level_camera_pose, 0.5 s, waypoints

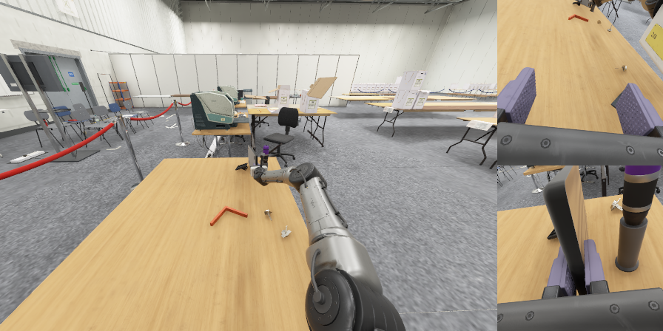R 47 484 924, -16 14 98, 99 0 16, 13. L -268 389 -371, 16 9 98, 99 -7 -15, 94. Base. Head -81 27. Camera 1371, 0 46 89, 100 0 0
R512621481484514598599500516013 L433597157516509598599493485094 B500500500 E500500

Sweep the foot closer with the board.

R508620483472511595596500528000 E501500
